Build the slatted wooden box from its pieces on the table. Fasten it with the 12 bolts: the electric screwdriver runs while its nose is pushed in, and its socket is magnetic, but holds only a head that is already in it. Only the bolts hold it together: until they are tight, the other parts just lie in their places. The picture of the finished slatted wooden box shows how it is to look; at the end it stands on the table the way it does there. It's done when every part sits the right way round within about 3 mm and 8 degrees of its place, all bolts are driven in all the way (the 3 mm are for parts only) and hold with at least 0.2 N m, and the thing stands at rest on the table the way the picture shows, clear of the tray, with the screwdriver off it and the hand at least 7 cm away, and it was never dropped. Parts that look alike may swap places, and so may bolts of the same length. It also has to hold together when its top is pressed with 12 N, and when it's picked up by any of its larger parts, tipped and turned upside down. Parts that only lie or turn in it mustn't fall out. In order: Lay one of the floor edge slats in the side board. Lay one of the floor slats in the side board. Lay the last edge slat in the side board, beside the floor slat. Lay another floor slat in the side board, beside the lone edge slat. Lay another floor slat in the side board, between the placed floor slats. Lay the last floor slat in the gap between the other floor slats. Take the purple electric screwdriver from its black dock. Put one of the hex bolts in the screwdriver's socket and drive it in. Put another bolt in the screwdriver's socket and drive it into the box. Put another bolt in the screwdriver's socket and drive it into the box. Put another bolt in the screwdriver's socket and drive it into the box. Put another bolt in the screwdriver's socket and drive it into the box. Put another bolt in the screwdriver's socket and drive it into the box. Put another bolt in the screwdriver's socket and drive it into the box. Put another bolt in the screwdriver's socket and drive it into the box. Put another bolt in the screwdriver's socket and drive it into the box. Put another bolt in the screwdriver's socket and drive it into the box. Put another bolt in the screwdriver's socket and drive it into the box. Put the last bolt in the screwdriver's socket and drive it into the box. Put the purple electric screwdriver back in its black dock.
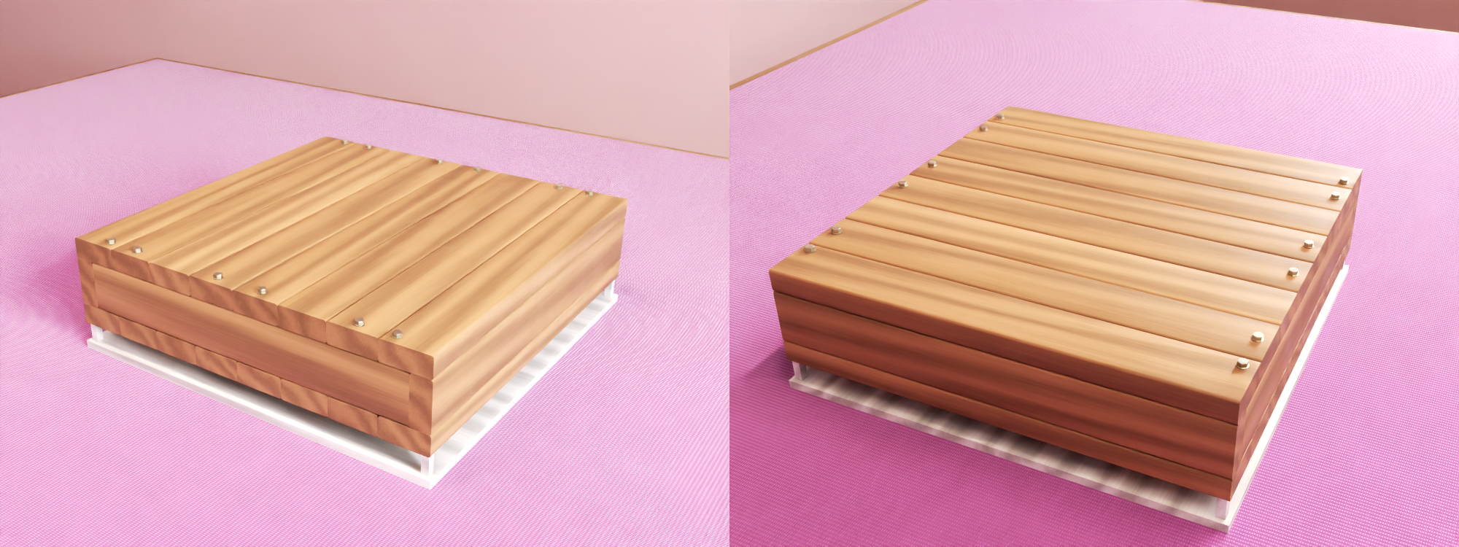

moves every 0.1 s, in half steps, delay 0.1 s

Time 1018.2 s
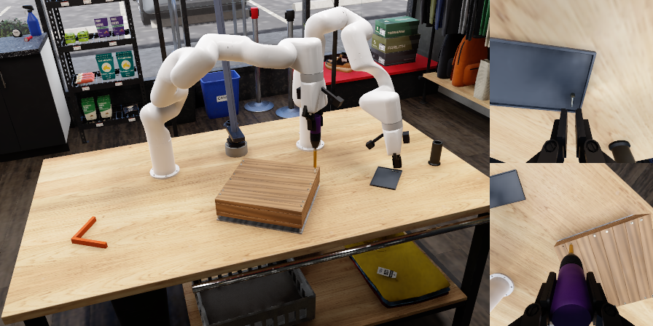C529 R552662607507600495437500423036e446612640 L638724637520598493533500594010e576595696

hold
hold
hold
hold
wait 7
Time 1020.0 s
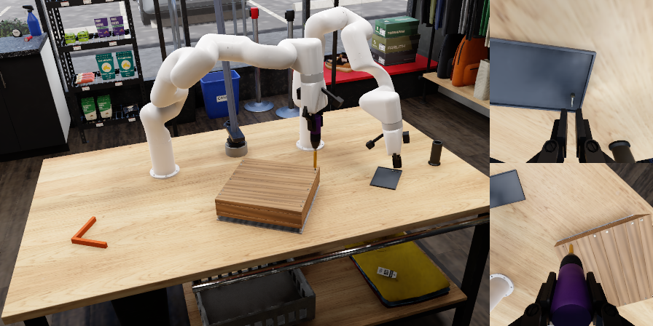C529 R552663607507600495437500423036e446612640 L638724637520598493533500594010e576595696

R500510500
R500510500
R500510500500500500500
R500510500
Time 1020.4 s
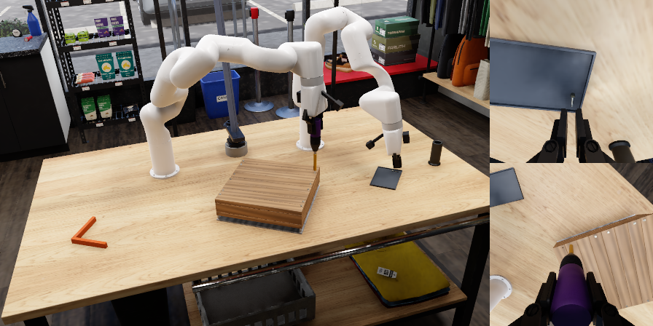C529 R552666607507600495436500423036e446612640 L638724637520598493533500594010e576595696

R500512500
R498510500
R498514501
R496516501
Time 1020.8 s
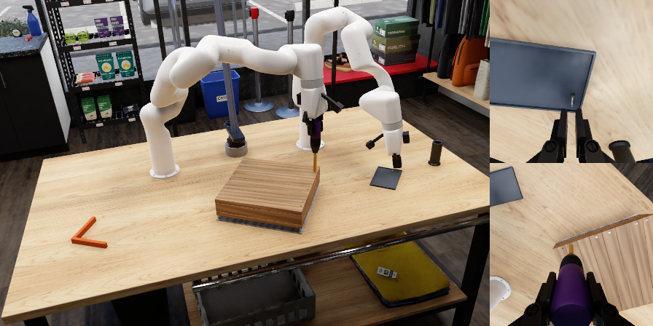C529 R552667607507600495436500423036e445612640 L638724637520598493533500594010e576595696

hold
R498514501
hold
hold
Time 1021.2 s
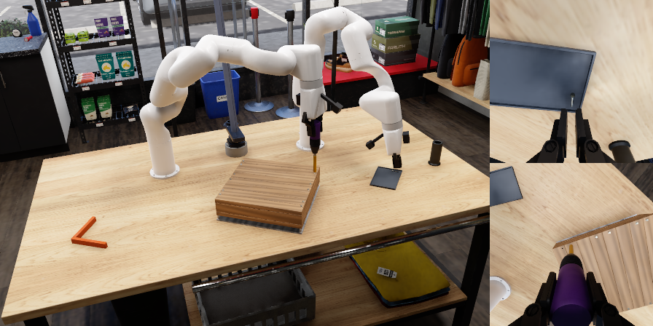C529 R551668607508600495436501423036e445611640 L638724637520598493533500594010e576595696

R498514501
hold
hold
Re502500507
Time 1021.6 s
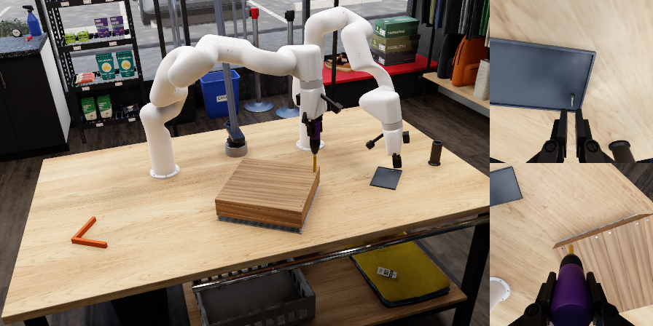C529 R551668607508600494436501423036e444611640 L638724637520598493533500594010e576595696

R498516501
hold
hold
hold
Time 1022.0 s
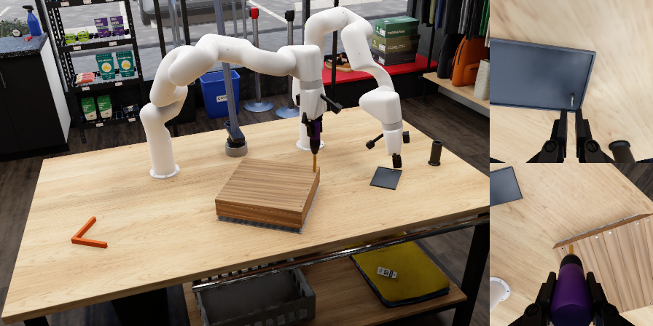C529 R551668607508600494437500423036e444611641 L638724637520598493533500594010e576595696

R498516500
hold
R498518500
hold
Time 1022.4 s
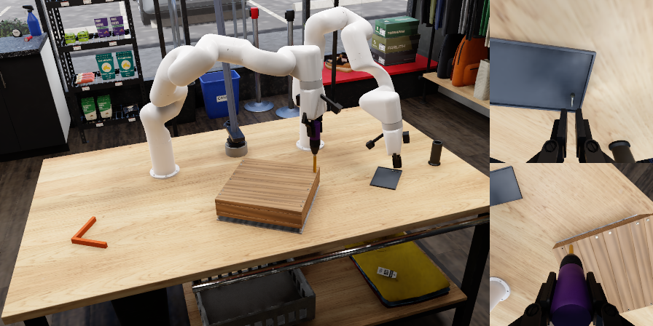C529 R551668607508600494437501423036e445611641 L638724637520598493533500594010e576595696

hold
hold
R498516501
R498518501
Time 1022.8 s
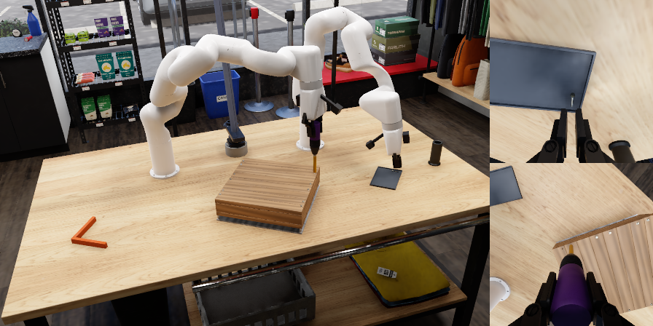C529 R551669607508600494437501423036e445611641 L638724637520598493533500594010e576595696

hold
hold
hold
hold
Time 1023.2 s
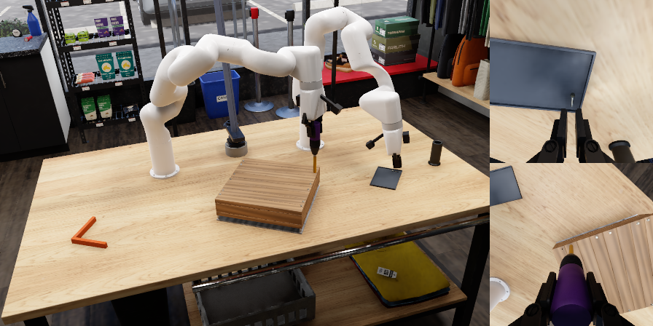C529 R551669607508600494437500423036e444611641 L638724637520598493533500594010e576595696

R498518500
hold
hold
hold
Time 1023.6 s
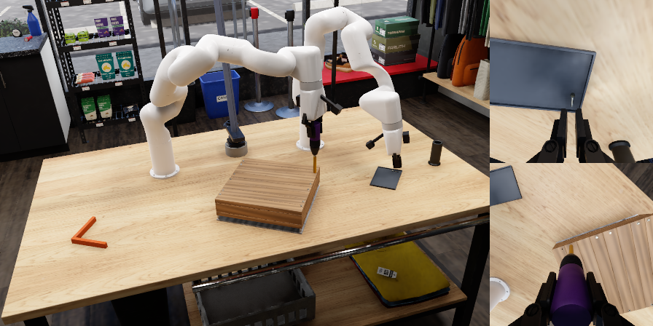C529 R551669607508600494437501423036e445611641 L638724637520598493533500594010e576595696

hold
R498518501
hold
hold
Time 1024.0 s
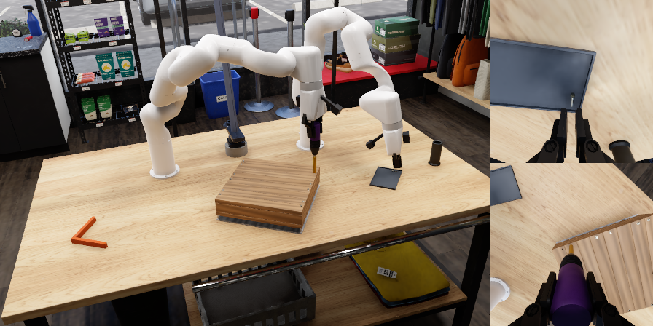C529 R551669607508600494437501423036e444611641 L638724637520598493533500594010e576595696

hold
R498518500
hold
hold
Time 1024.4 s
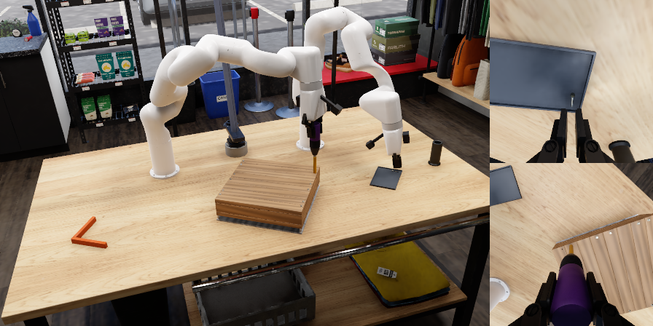C529 R551669607508600494437501423036e444611641 L638724637520598493533500594010e576595696

hold
R498518501
hold
hold
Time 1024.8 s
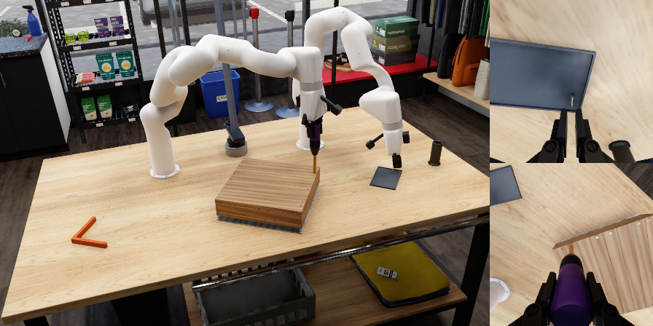C529 R551669607508600494437501423036e445611641 L638724637520598493533500594010e576595696

hold
hold
hold
R498518500
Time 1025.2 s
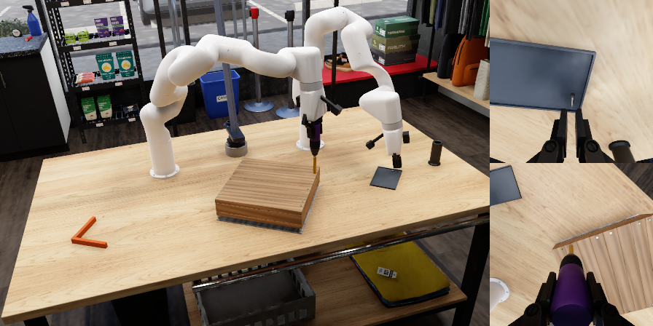C529 R551670607508600494436500423036e444611641 L638724637520598493533500594010e576595696

L500502500502500500500
L500504498504502499500
L500506498509502496500
L500510498514502495500
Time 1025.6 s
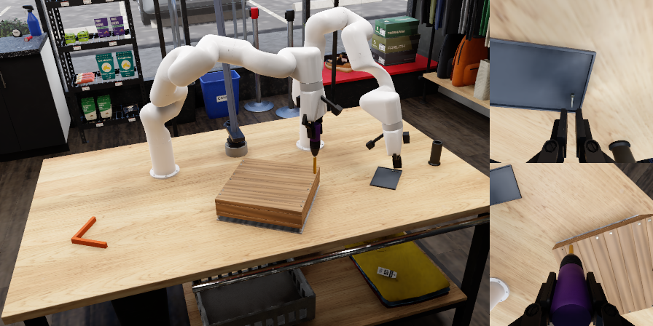C529 R552670607508600494437500423036e445611641 L638724637520598494533500594010e577595695

L503512497514504495500
R498518501 L502512499511504497500e520506495
L502512499507502498500
L500510498
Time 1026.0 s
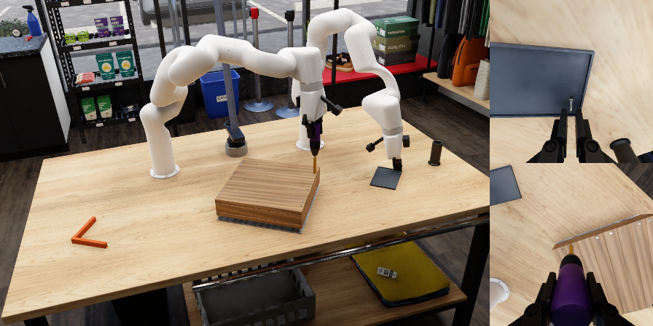C529 R552670607508600494437501423036e445611641 L638726637523597502536490593010e580596693

L498512500502500500500
L500512502
L500510500500500500500
L500504498496500501500
